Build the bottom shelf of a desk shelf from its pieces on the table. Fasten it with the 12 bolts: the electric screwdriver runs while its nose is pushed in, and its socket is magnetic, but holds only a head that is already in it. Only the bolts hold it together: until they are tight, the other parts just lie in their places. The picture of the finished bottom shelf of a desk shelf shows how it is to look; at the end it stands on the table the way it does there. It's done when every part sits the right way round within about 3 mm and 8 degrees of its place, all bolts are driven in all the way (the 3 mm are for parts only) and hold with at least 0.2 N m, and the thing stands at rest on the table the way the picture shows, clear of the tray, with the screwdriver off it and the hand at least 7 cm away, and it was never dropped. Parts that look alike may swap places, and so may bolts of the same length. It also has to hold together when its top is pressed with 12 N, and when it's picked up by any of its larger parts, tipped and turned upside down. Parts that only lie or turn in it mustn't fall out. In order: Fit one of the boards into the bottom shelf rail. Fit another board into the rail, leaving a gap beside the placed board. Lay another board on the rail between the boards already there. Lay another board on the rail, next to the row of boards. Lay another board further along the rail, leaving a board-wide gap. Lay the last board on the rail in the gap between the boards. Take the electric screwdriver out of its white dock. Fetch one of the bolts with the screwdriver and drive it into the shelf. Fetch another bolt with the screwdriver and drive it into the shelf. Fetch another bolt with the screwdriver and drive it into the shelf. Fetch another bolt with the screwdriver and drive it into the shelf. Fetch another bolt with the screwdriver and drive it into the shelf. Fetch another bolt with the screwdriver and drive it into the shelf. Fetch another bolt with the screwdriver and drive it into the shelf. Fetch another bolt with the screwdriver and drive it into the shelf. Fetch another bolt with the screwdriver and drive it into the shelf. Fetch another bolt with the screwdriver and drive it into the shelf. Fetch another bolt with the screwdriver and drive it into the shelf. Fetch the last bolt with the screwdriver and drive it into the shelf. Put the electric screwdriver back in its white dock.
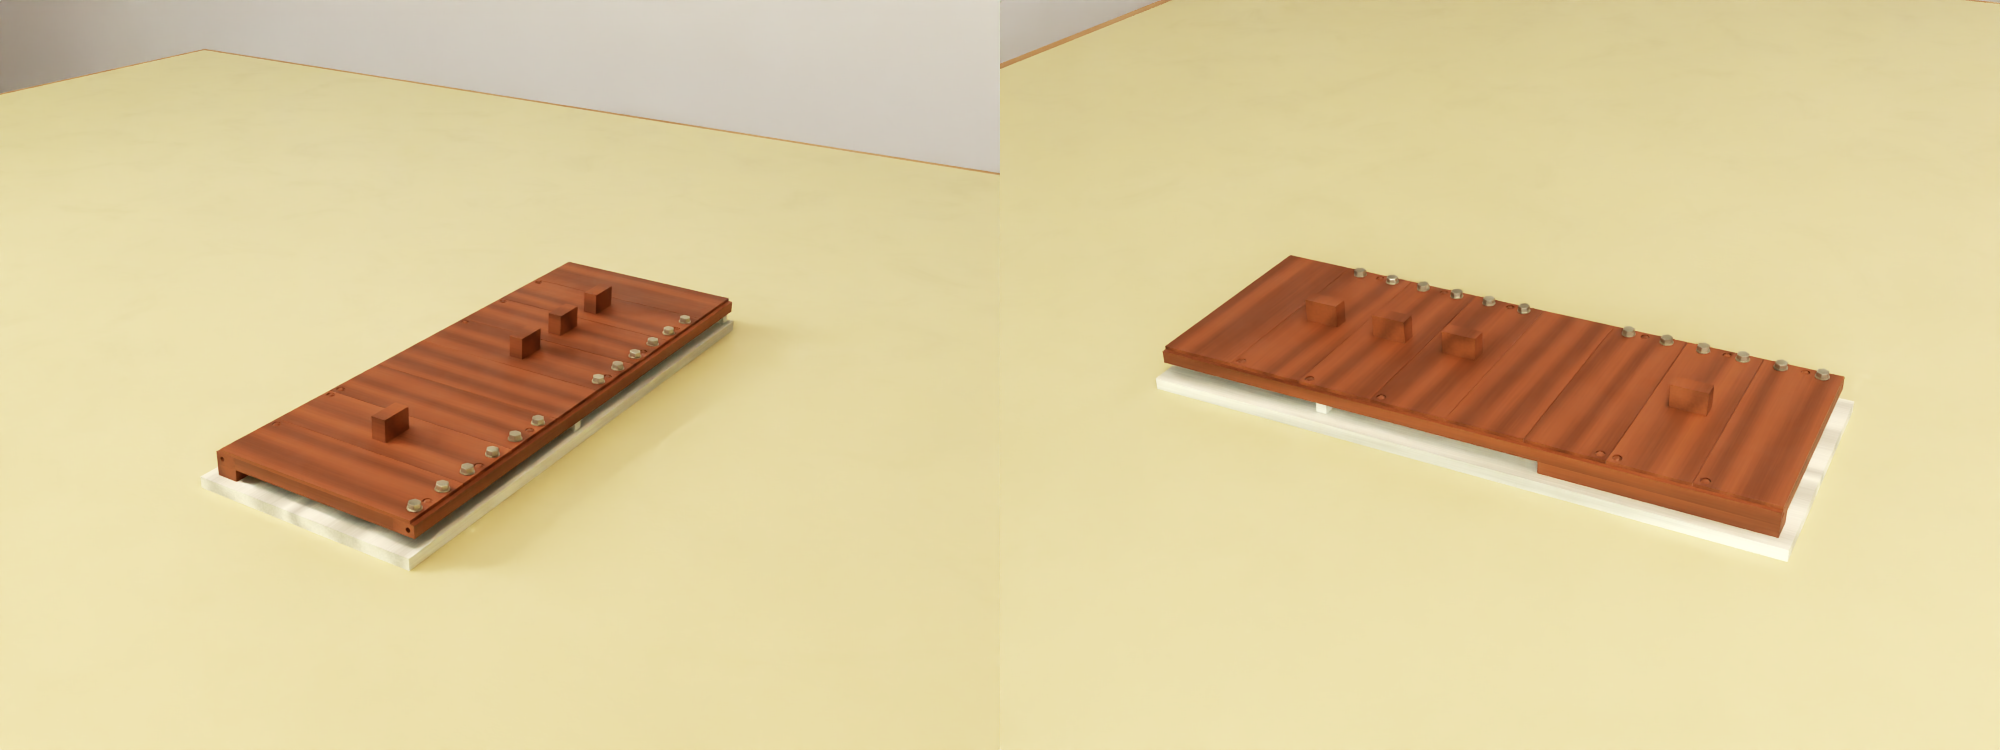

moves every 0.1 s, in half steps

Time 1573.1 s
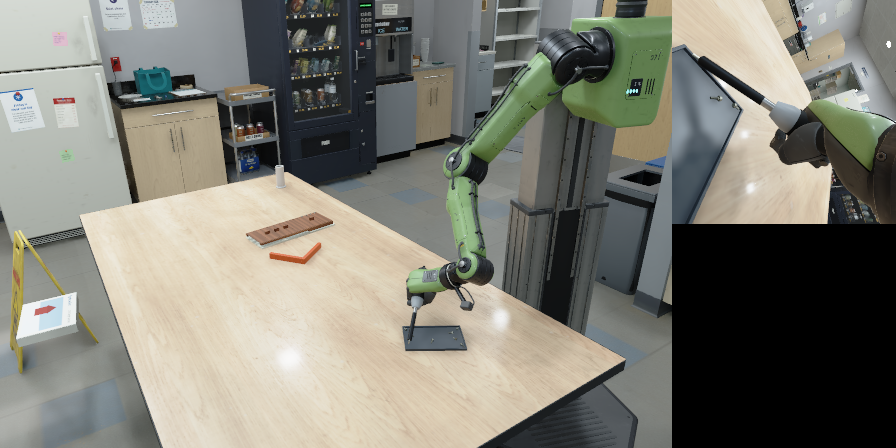C523 R546680545493583555404480518000t535564602i520538568m505537567r491534562e580597572

hold
hold
hold
hold
Rm501509490
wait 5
Rm500509490
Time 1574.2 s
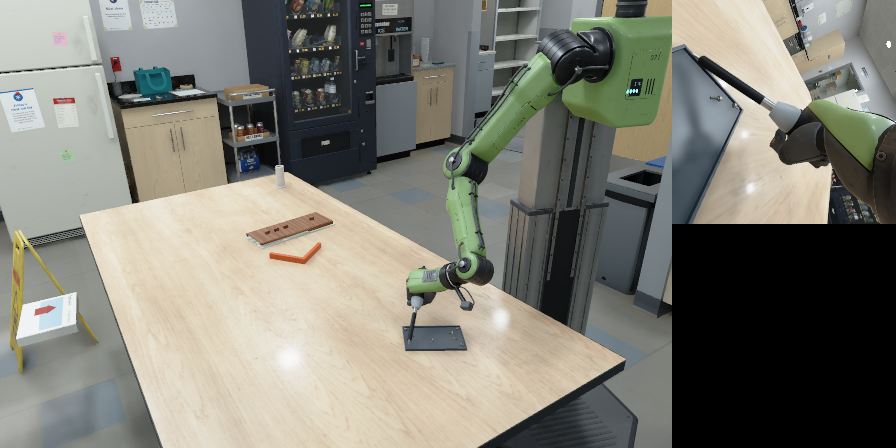C523 R546680545493583555404480518000t535564602i520538568m506537567r491534562e580597572

hold
Rr498510492
hold
Rm499509490
hold
hold
Rr499510492
hold
Rr500510492
hold
hold
Rm501509490
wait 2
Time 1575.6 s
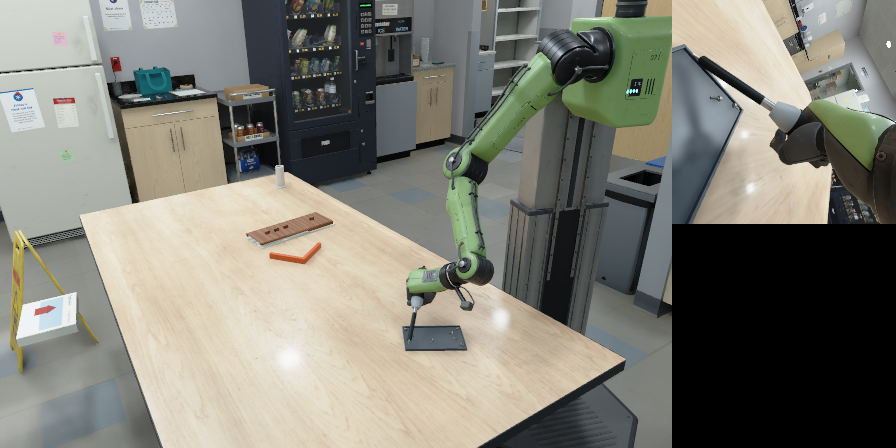C523 R546680545493583555404480518000t535564602i520538568m506537567r491534562e580597572

hold
hold
hold
hold
hold
Rm499508490
hold
hold
hold
hold
hold
Rm500509490
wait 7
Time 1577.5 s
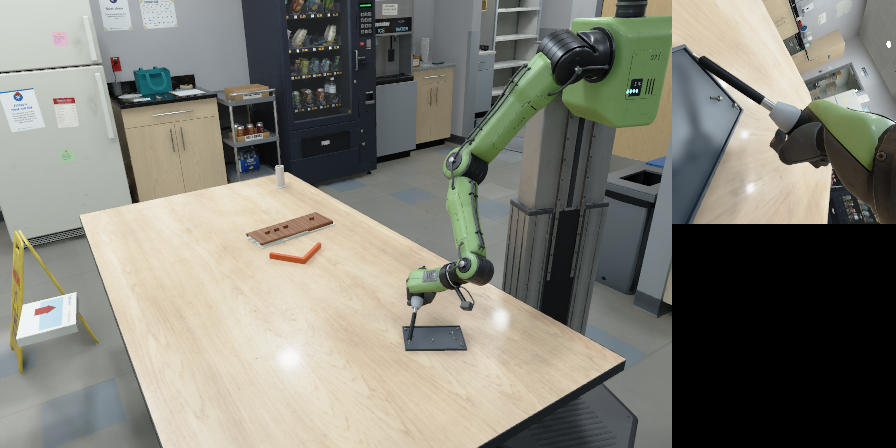C523 R546680545493583555404480518000t535564602i520538568m505537567r491534562e580597572

hold
Rm501509490
Ri500507490
hold
Rr498510491
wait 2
Rm500509491r499510492
R502492499498500501500
R500482500500498503500
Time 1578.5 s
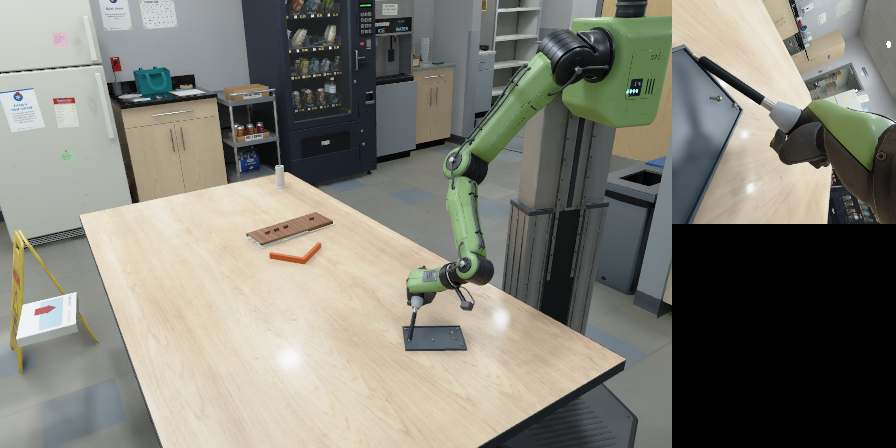C523 R546680545492583555404480517000t535564602i520538568m506537567r490533561e580597572

R500476500501498504500i501506490
R500474500501498504500
R500474500501498504500
R500476500500496503500
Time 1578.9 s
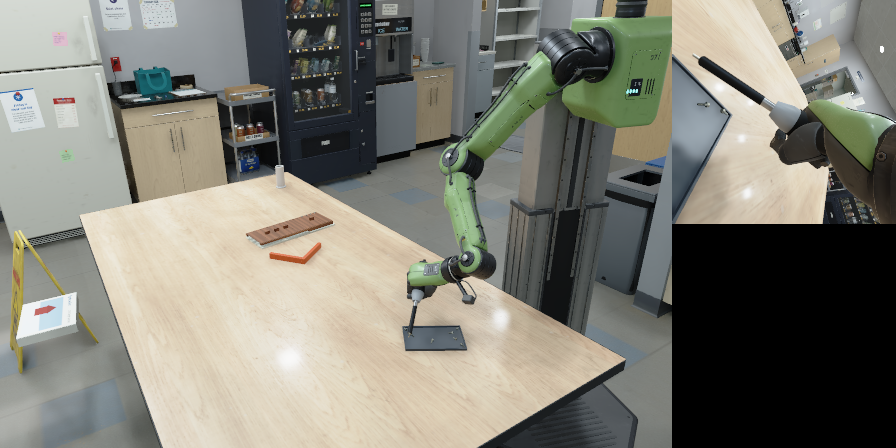C523 R546674545489583555404477516000t535564602i520538568m506537567r490533561e578595574

R497484492499492498500m499509490r500510492
R494494482498486494500
R490502467496480488500
R490506457496472485500
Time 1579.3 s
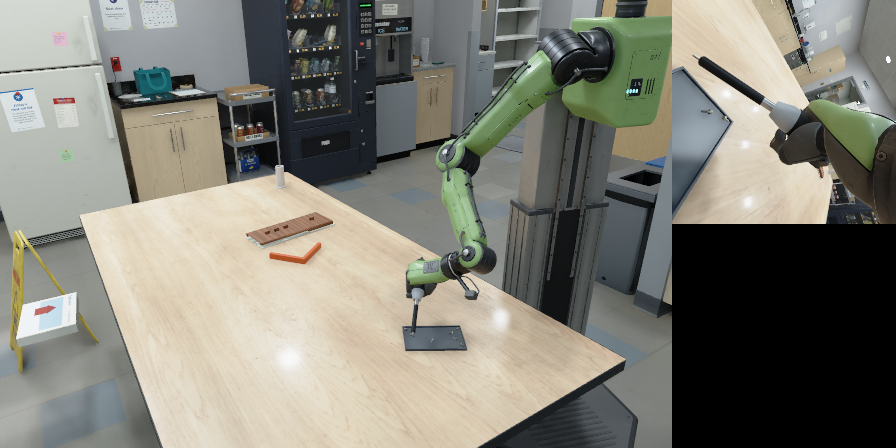C523 R544673542487584553402480506000t535564602i520538568m505537567r491534561e575593575

R489506453495468484500
R492506453493466485500i501507490
R493506455493466485500
R494506456496466485500m500509491
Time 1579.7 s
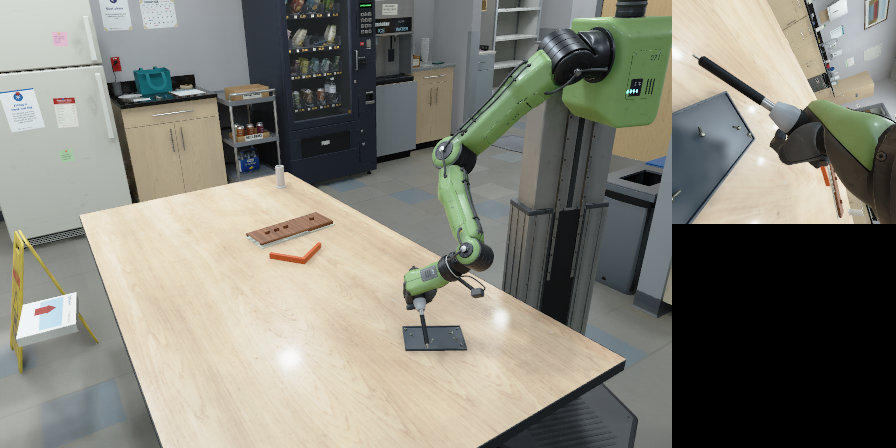C523 R542674532484587547402492483000t535564602i520538568m505537567r491534561e573591574

R494504456497464487500
R497504457497464487500
R499504460496464488500
R499502460497464490500
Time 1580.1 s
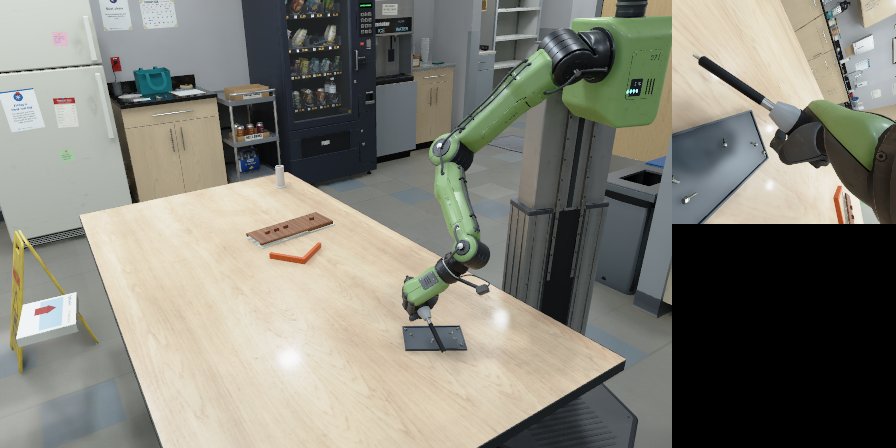C523 R540676523481589542409500458000t535564602i520538568m505537567r491534561e570589573

R499502463498464491500m501509490
R500502464498464491500
R501502466498464491500r499510493
R503500465497462492500
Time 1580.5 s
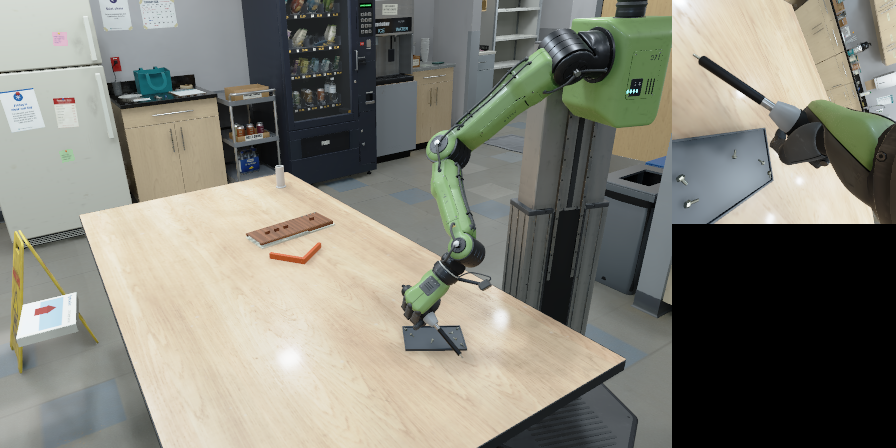C523 R540677515476590536424505436000t535564602i520538568m506537567r491534562e569587573

R504500466498462494500
R504500469499464496500i502506490
R504500469498464497500m500509490
R505498468498462497500
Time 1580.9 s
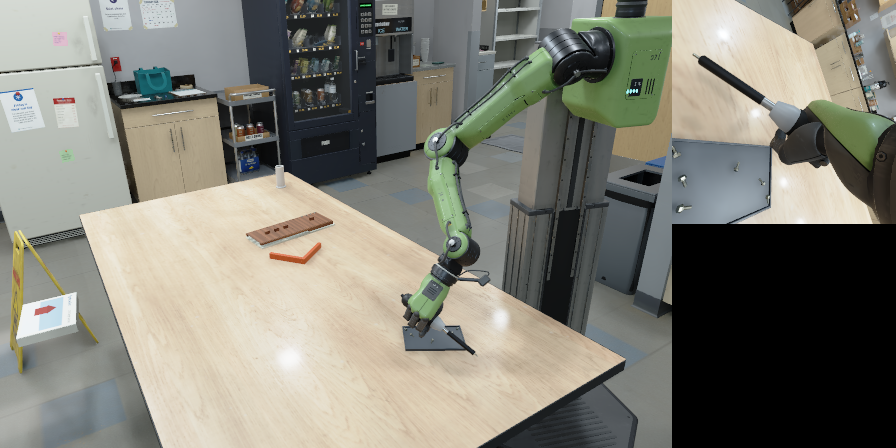C523 R540677508470591528444507417000t535564602i521538568m506537567r491534562e567585573

R507496469496462498500
R506496472496462498500m499509490
R508496474497464500500i501506490
R509496475496464501500r498510492
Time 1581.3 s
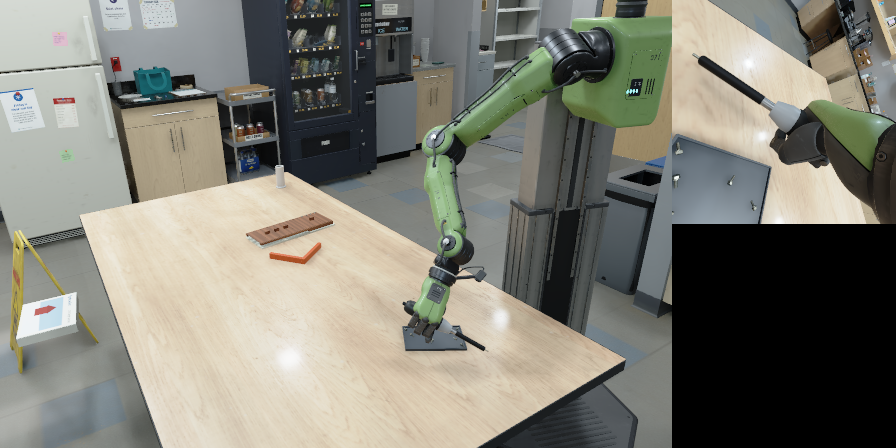C523 R541677501464592518469507405000t535564602i521538568m505537567r491534562e566583572

R509496475496462501500
R507494477494462502500i500507490
R507492477495464504500r499510492
R508492478494464505500
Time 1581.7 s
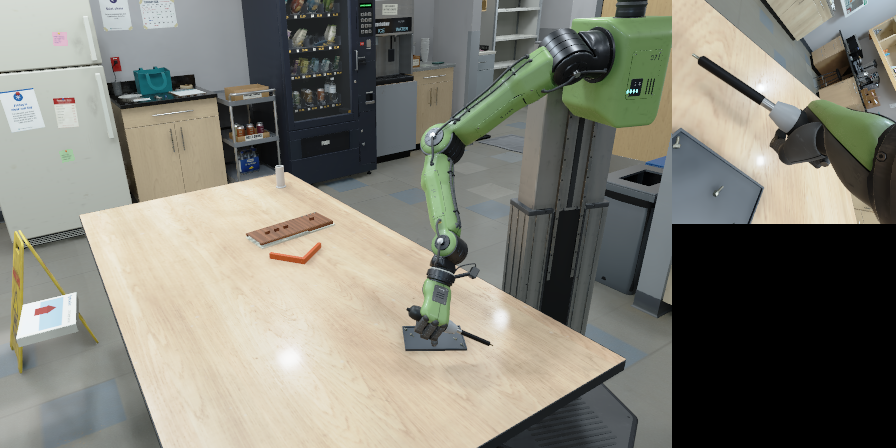C523 R542676495459591505495504400000t535564602i520538568m505537567r490534562e565582572

R510492480494462505500
R511492481491464505500
R511490481491464505500
R511488481491464507500m501509490
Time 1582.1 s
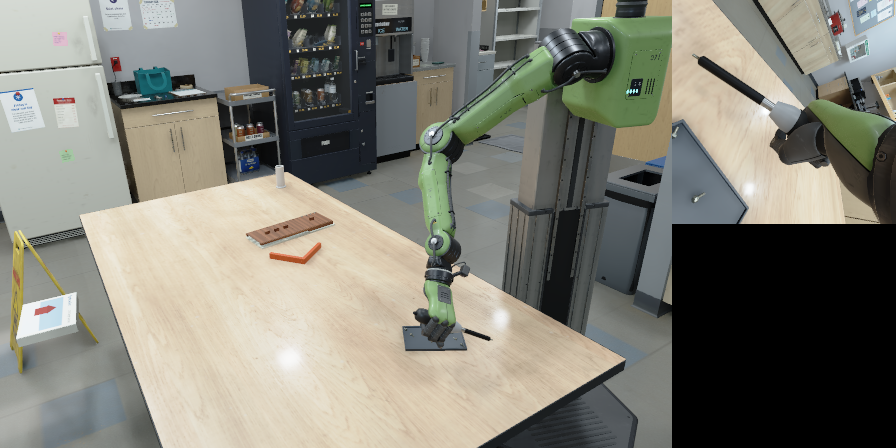C523 R544674490457590489522499403000t535564602i520538568m505537567r490534562e564581572

R509486483491466507500r500510492
R509486483489466509500
R511486484489466509500
R512484486487466510500i501506490
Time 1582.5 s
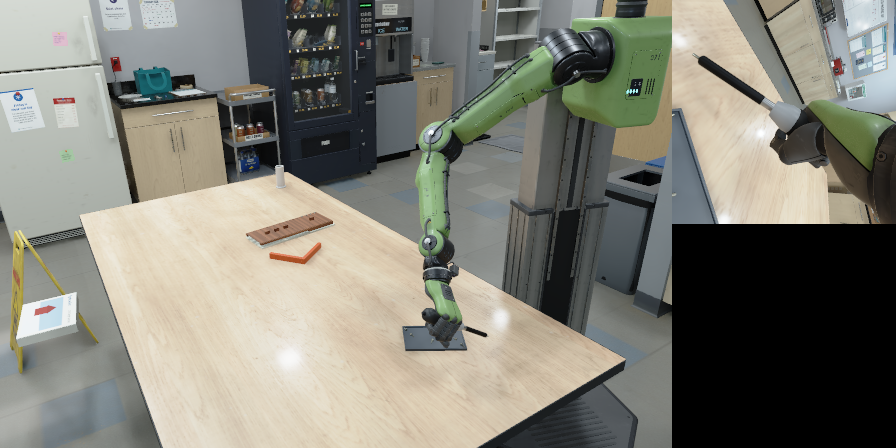C523 R546672485456585472547495412000t535564602i520538568m506537567r491534562e563581571

R512484486487466510500
R512482486485466509500
R511480489485468509500
R511478489483470511500m500509490
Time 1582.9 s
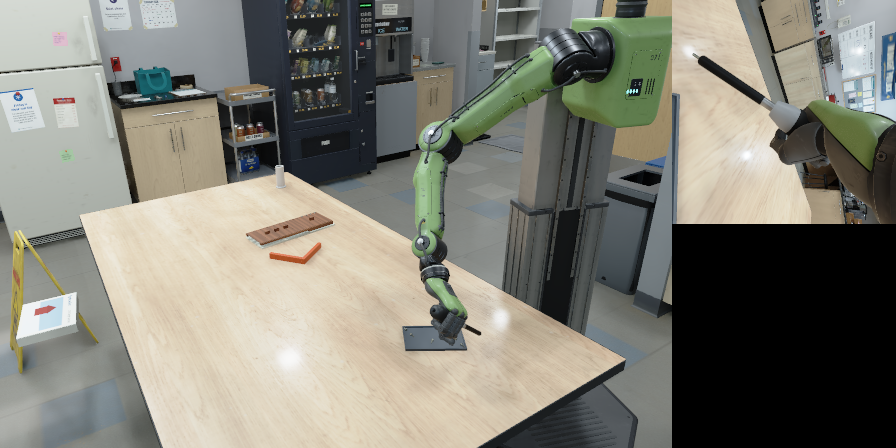C523 R548668481459578453567491427000t535564602i520538568m506537567r491534562e563580571

R511478489483470511500
R513478490481470512500
R511478491481470512500
R511474491480472513500m499509490
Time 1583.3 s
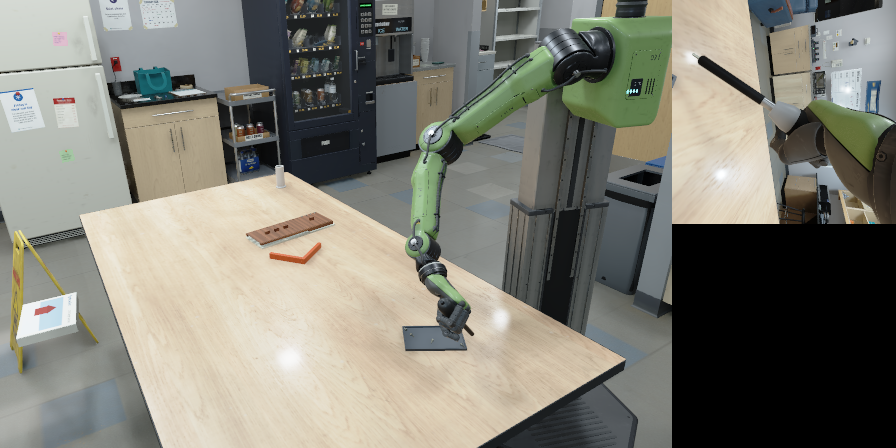C523 R550664479464568437581489442000t535564602i520538568m506537567r491534562e563581570

R513472490478474514500
R514472492477474513500
R512470493477476513500
R511468494475476514500
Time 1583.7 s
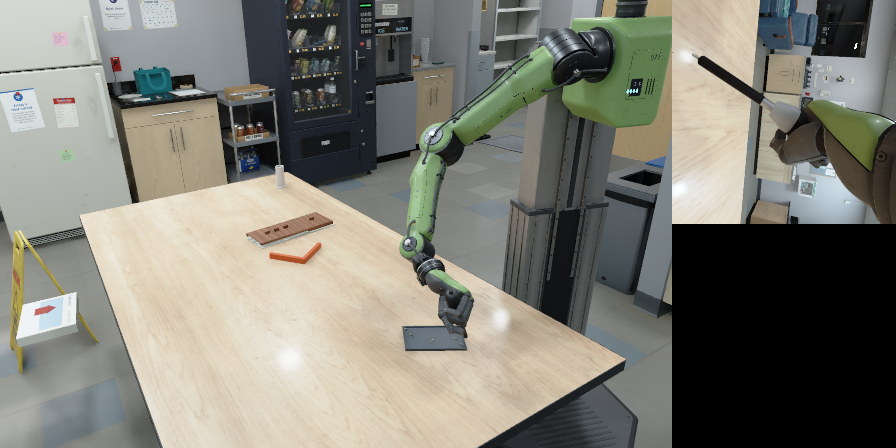C523 R553657476473551418592490463000t535564602i520538568m505537567r491534562e563581569

R511466494474476512500
R512466496474478512500r499510492
R512466496473480514500m500509490
R512464496471482515500
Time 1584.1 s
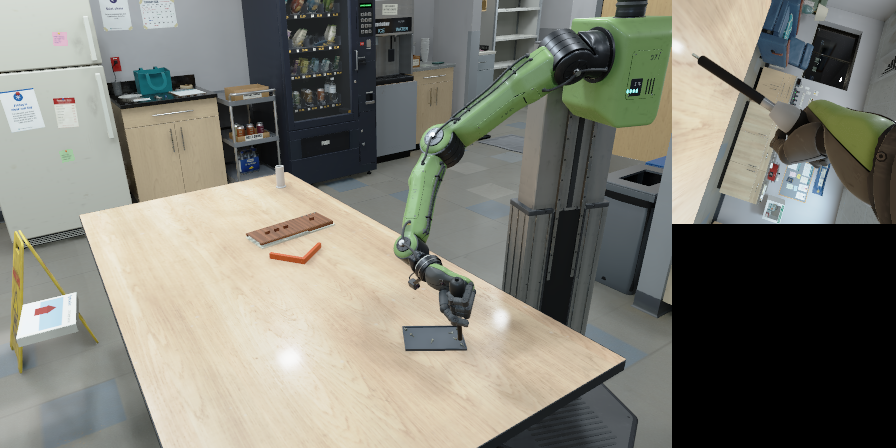C523 R555650474482534408597493479000t535564602i520538568m505537567r491534562e564582567

R513464497470482513500
R513464497471482512500
R510468500475486510500
R506472498479490509500
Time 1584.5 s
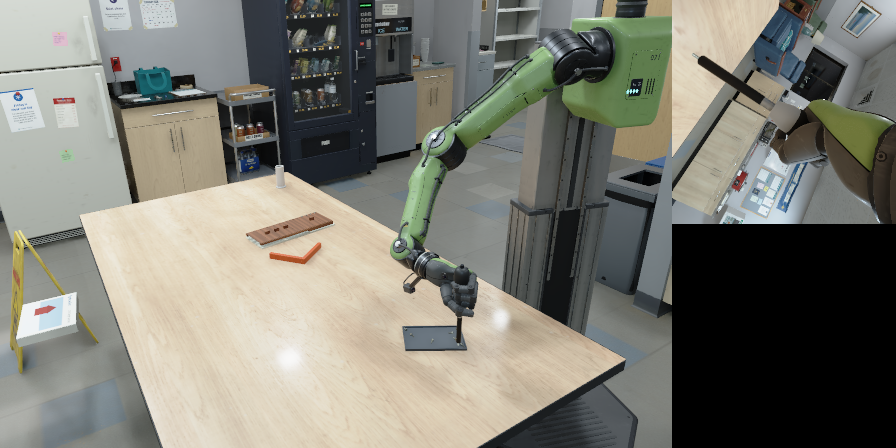C523 R559641473493510401600500493000t535564602i520538568m505537567r491534562e564583566

R504482499486494505500
Rm501509490
hold
hold
R500500500r498510491
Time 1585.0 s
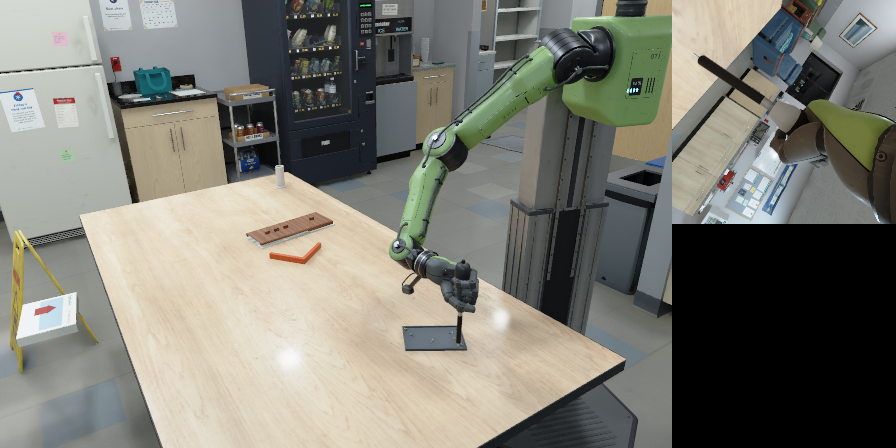C523 R559639473495503400600502495000t535564602i520538568m506537567r491534562e565583565

hold
Rm500509490
R503498500503498500500r499510492 B500500503
R511496494 B500500515
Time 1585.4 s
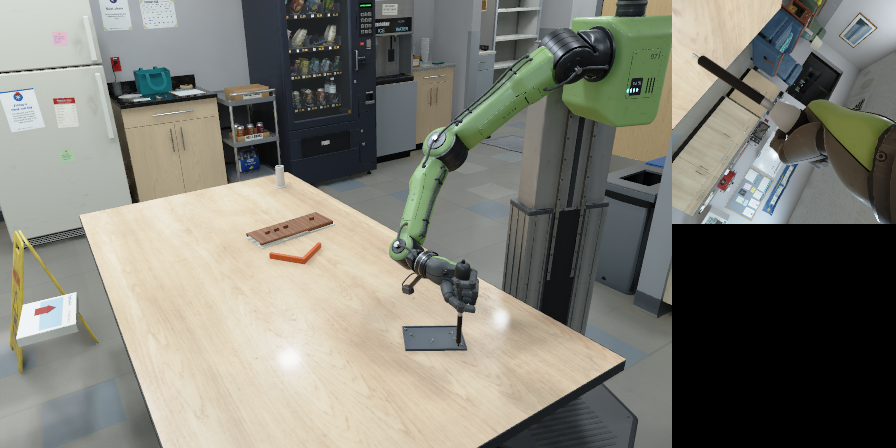C523 R560639473495504400600502496000t535564602i520538568m506537567r490533561e565583565

R528490481501496502500 B500500533
R551482468501494502500 B500500550
R563476466503494500500 B500500561
R557478476502494499500i501507490m499509490 B500500567
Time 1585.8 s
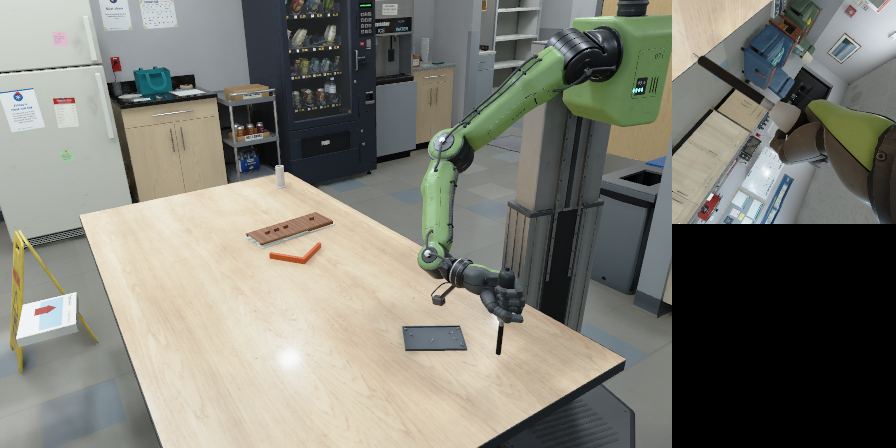C523 R584636456511504401599503511000t535564602i520538568m506537567r490533561e567581552

R540484489502496499500 B500500567
R519492498 B500500562
R495500504 B500500552
R474508505 B500500537
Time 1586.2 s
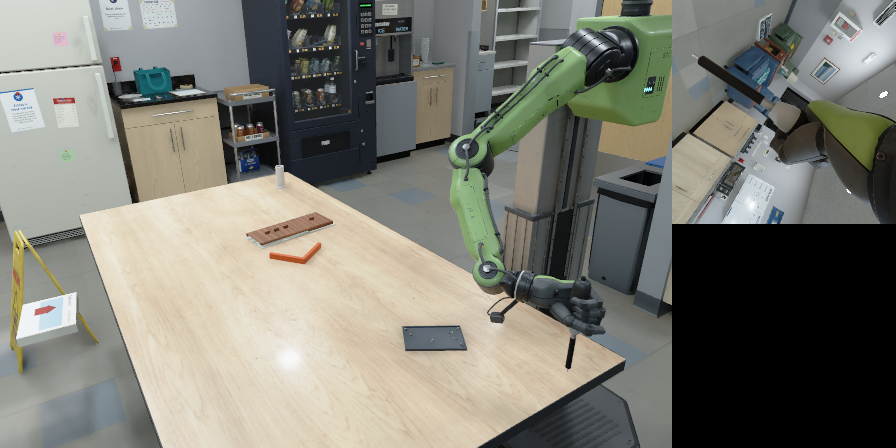C523 R614634442530504405595503530000t535564602i520538568m505537567r490533561e575581535

R453516508500502500500m500509491r500510492 B500500519
R437522511500506500500 B497500505
R437520514500506500500 B491500499
R451512512500506500500 B483500498
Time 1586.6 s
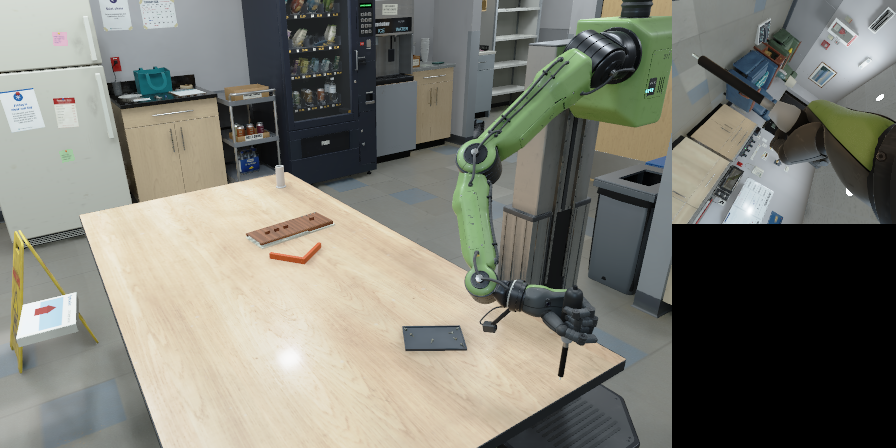C523 R607638443531504405595503531000t535564602i520538568m505537567r491534561e577583532

R472504509 B475500499
R489500506 B467500499
B460500500
Rr499510493 B453500500
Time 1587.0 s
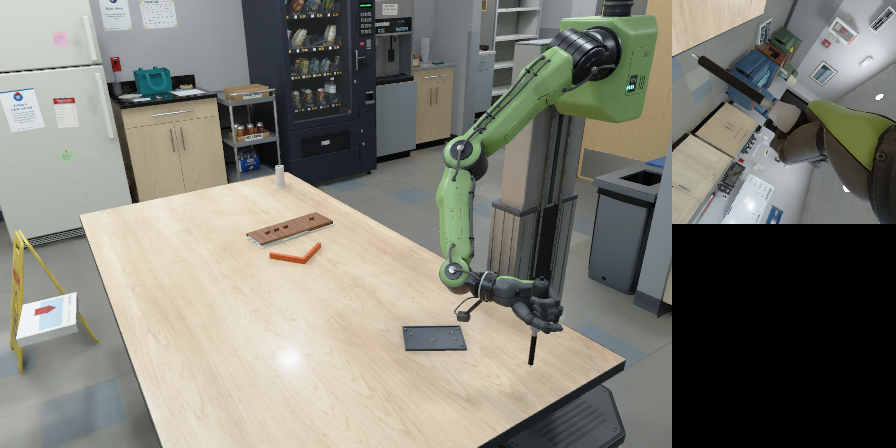C523 R597639455529504405595503530000t535564602i520538568m505537567r491534561e571583544

Rm501509491 B447500500
B441500500
B436500500
B432500500
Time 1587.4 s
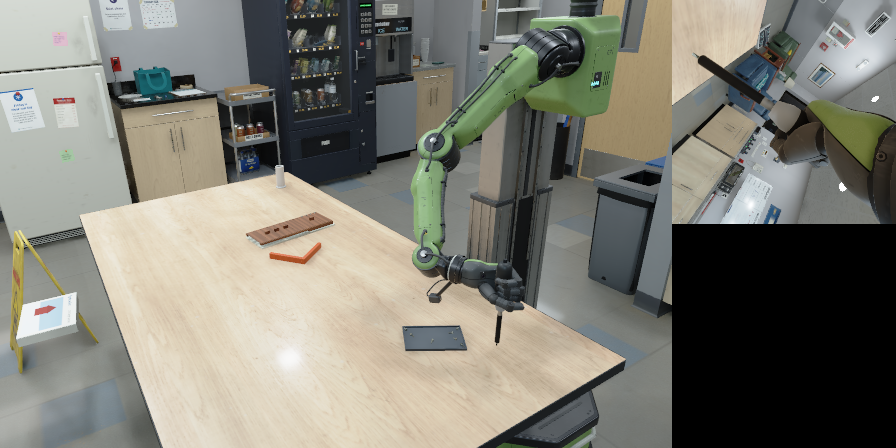C523 R584639476529504404596503529000t535564602i520538568m506537567r491534562e558583565

B430500500
Rm500509490 B428500500
B426500500
B426500499
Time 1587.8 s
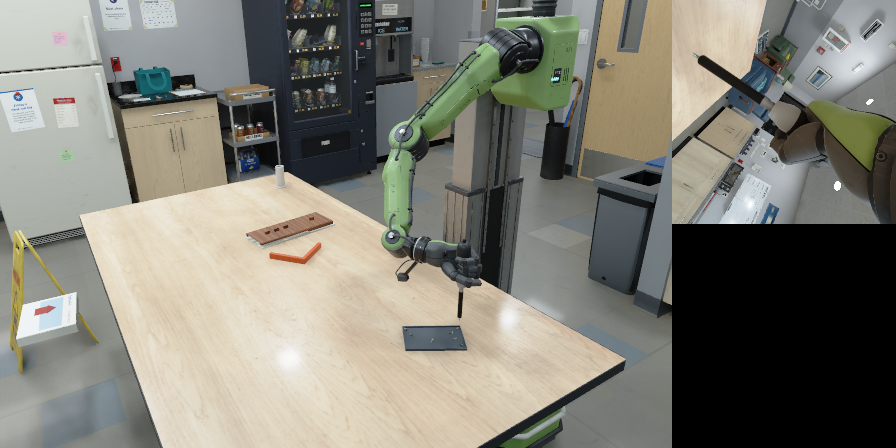C523 R571639499529504404596503529000t535564602i520538568m506537567r491534562e543583591

Rm499509490 B427500499
Rr498510492 B429500500
B432500500
R502500499 B435500500
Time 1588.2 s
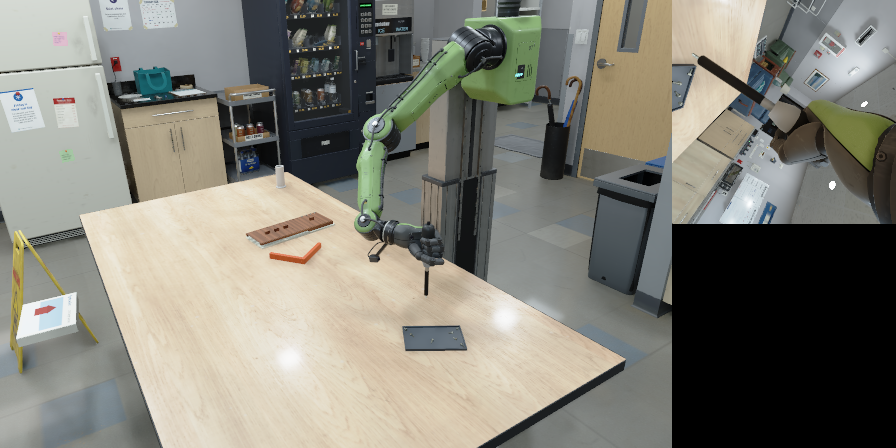C523 R555639525529503404596503529000t535564602i520538568m505537567r490534562e528583616

Rr499510492 B440500500
B445500500
B451500500
B457500500
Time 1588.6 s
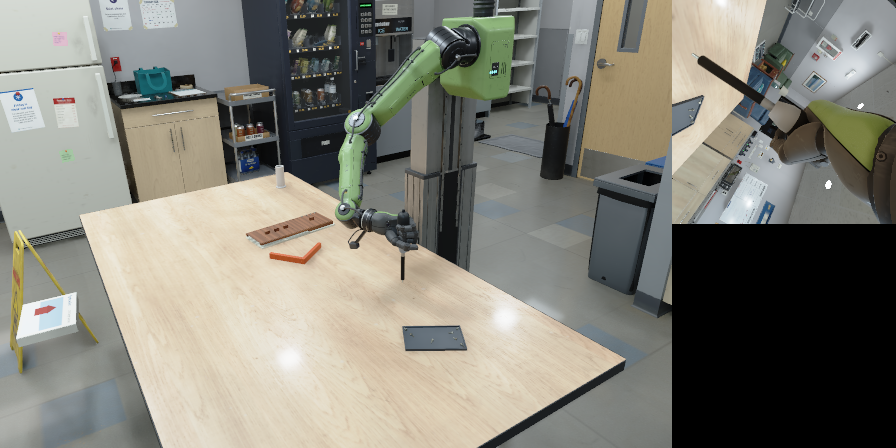C523 R542639547529503404596503529000t535564602i520538568m505537567r490534562e516583637

Rm500509490 B465500500
B472500500
B481500500
B489500500
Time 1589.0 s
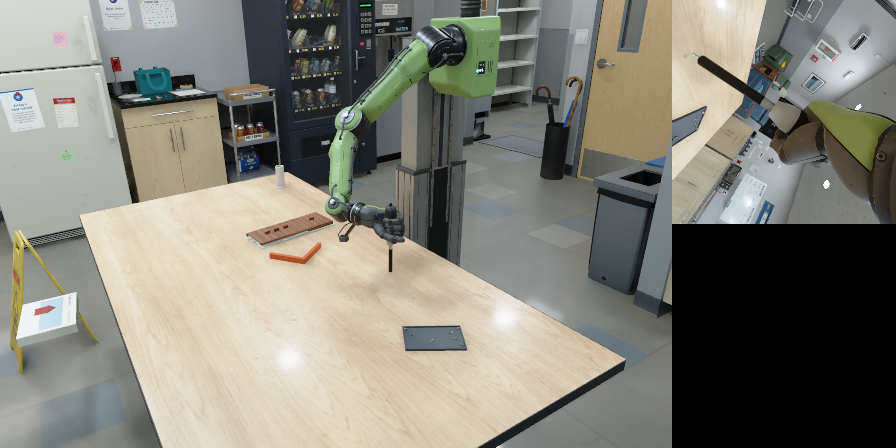C523 R535639559529503404596503529000t535564602i520538568m505537567r490534562e509583647

Rr500510492 B496500498
R499502498m501509490 B499500493
R487504503 B500500485
R472508509502502499500i501507491 B501500476
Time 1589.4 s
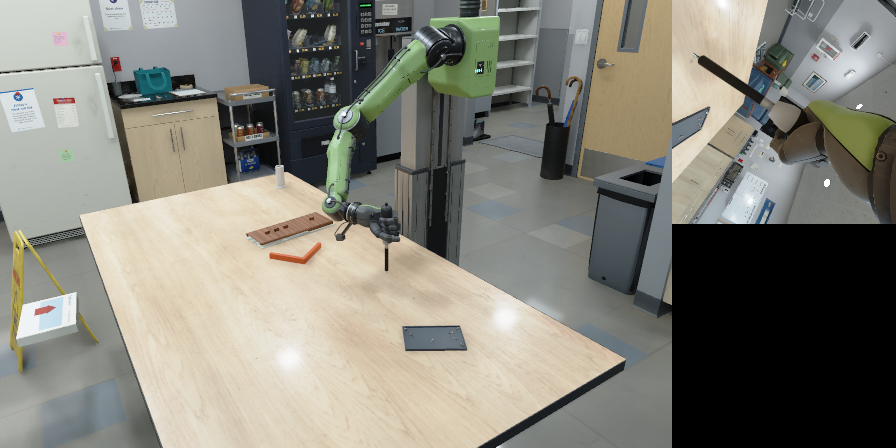C523 R531639561527504404596503527000t535564602i520538568m506537567r491534562e508583650

R461510515500504500500 B501500466
R457510516500504500500 B500500458
R456510519500504500500r499510492 B500500450
R460508521500506500500 B500500443
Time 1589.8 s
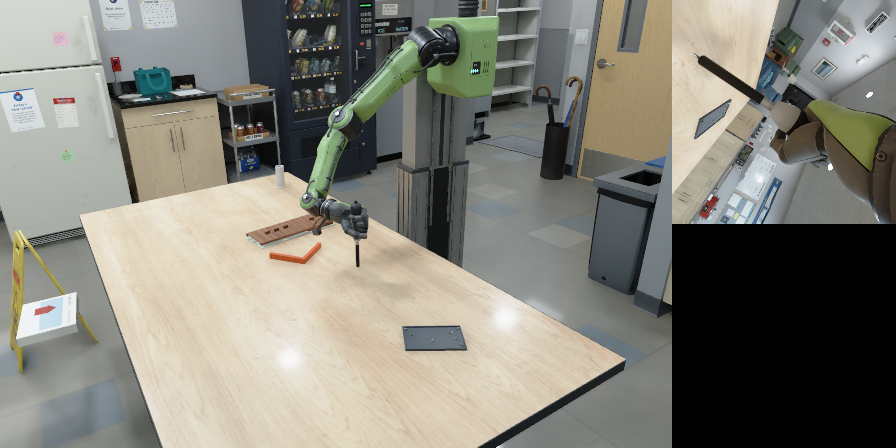C523 R506641574513503401599502513000t535564602i520538568m506537567r491534562e503584660

R463508521500506500500m500509491 B500500436
R468506520500506500500 B500500430
R472504522 B500500426
R479502522500504500500m499509490 B500500422
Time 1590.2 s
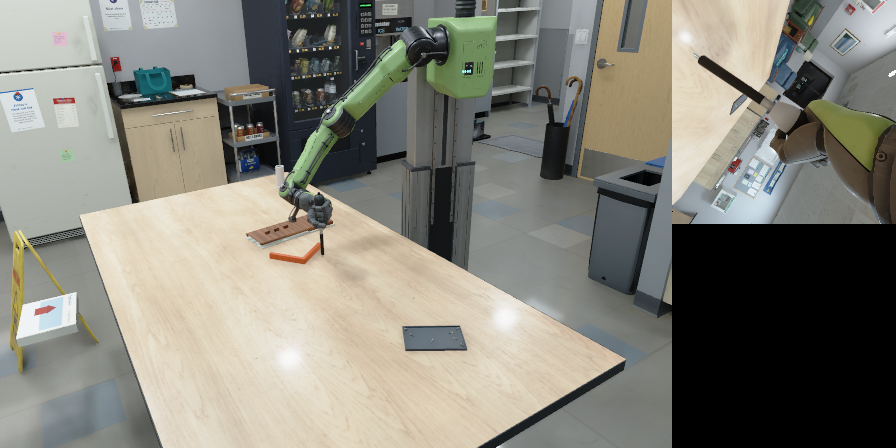C523 R476643601489503401599502489000t535564602i520538568m506537567r491534562e498586679

R482502519499504498500 B500500419
R485502517499504498500 B500500416
R488502514i501506490r498510492 B500500414
R494500512500502500500 B500500414
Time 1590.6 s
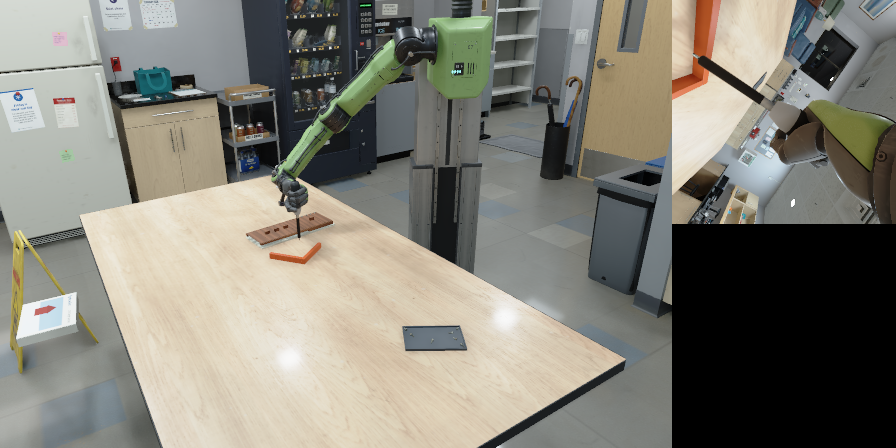C523 R453643638464502407593501464000t535564602i520538568m505537567r491534561e495587703

R498500507 B500500415
R502498499 B500500417
R504500492 B500500420
R505498486503498500500 B500500425
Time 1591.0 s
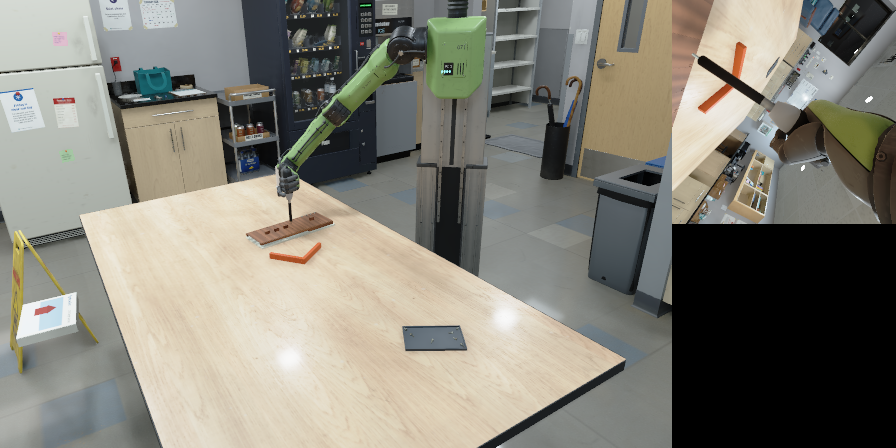C523 R441643676442501419581501442000t535564602i520538568m505537567r490534561e498587728

R504498482 B500500429
R504498476502496499500 B500500435
R506496472502496499500r500510493 B500500441
R505496468503496498500m500509491 B500500449
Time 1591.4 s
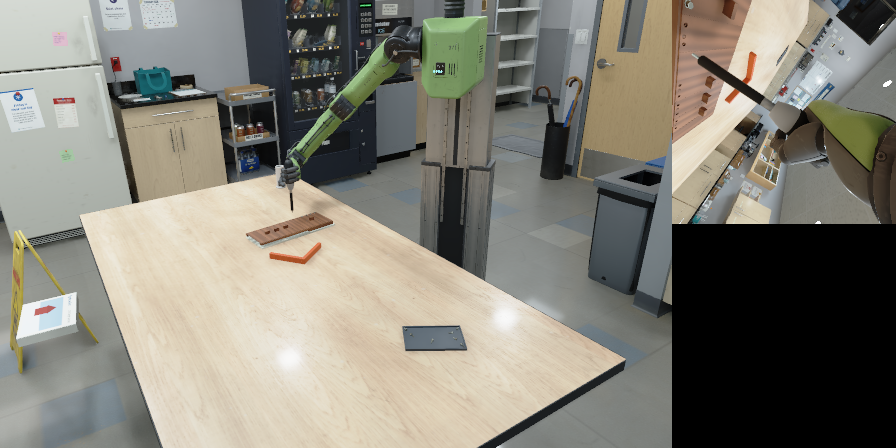C523 R439643703429502430570502429000t535564602i520538568m505537567r490534561e505586749

R505494464503496498500 B500500456
R504492459502494499500 B500500464
R505492458503494500500 B500500473
R506490455502494499500 B500500482
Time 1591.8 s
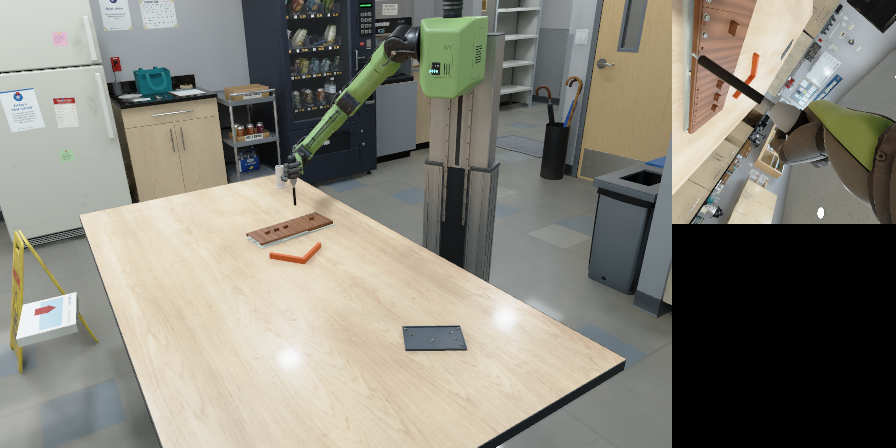C523 R440642712424503435565502424000t535564602i520538568m505537567r491534562e511584761

R504490454502494499500m501509490r499510492 B500500491
R506490455
R506490462502496499500
R505492474
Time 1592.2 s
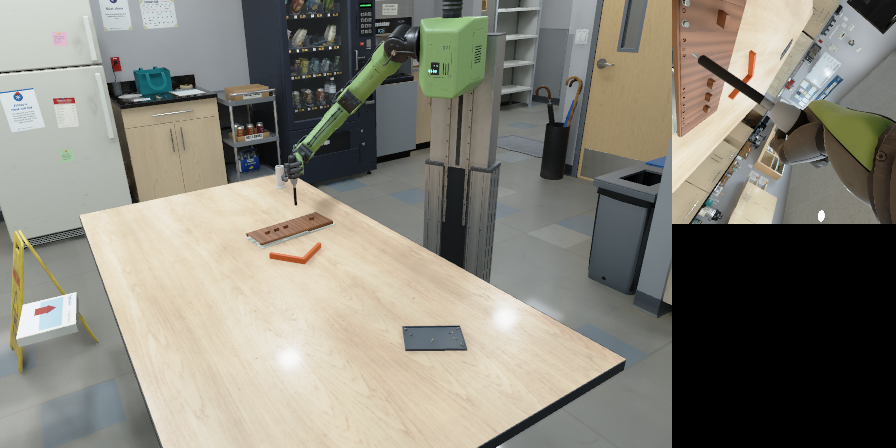C523 R441640706424504435566503425000t535564602i520538568m506537567r491534561e512583764

R503494485502498499500
Rm500509491
hold
hold
Rm499509491r498510493
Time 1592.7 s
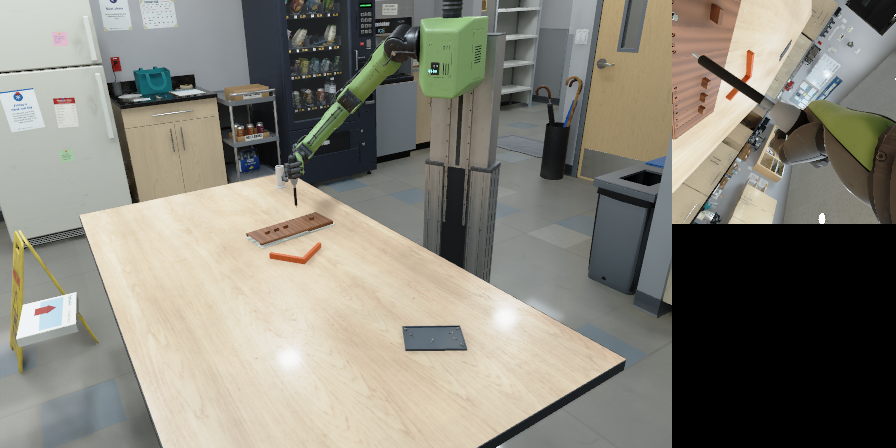C523 R442639704425504434566503425000t535564602i520538568m506537567r491534561e512583764

hold
hold
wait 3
Rm500509490r499510492
R502508499502504499500
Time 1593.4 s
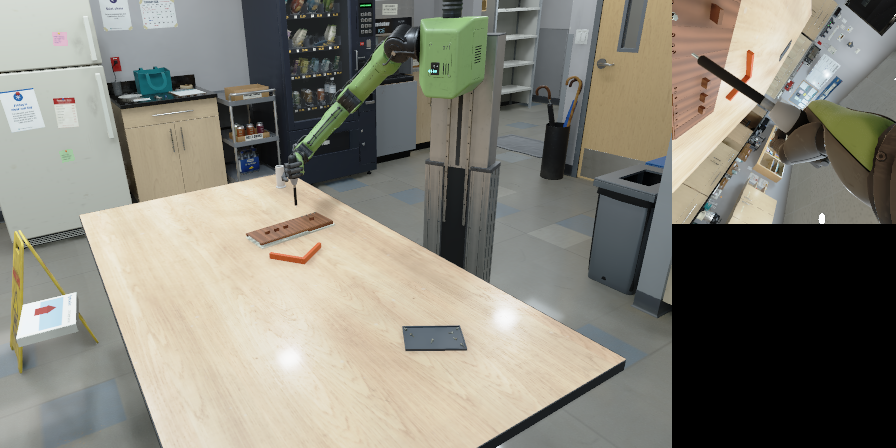C523 R442639704425504434566503425000t535564602i520538568m505537567r490534561e512583764

R502516499502508499500
R503522500502510499500i500507491
R503522500502510499500
R503516500r500510492
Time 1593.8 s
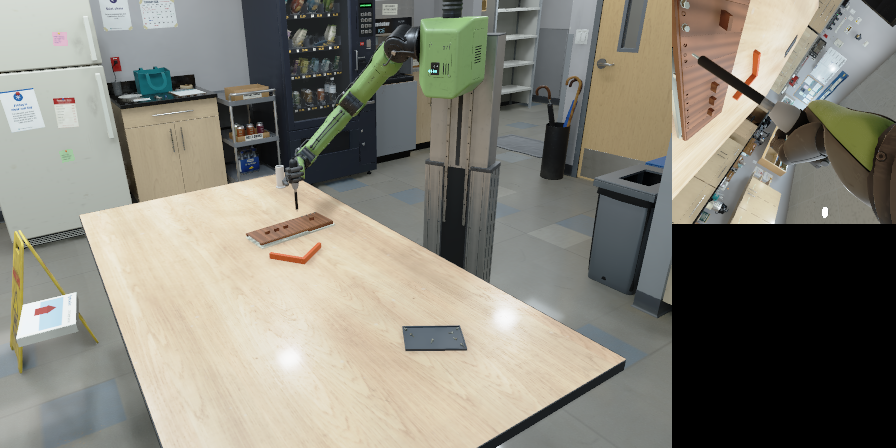C523 R442644704421504439562503421000t535564602i520538568m505537567r490534561e514586762

hold
R500500500
hold
Ri501507490
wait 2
Rr499510493
hold
Rm501509491
hold
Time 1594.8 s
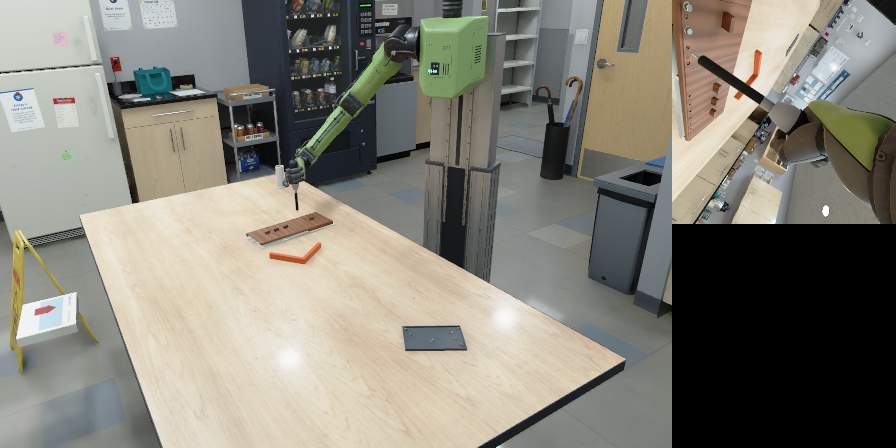C523 R442644704421505439561503421000t535564602i520538568m506537567r491534562e514586762

hold
hold
hold
Ri501506490m500509490
hold
Rr498510492
hold
Rm499509490
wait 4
Rr499510492
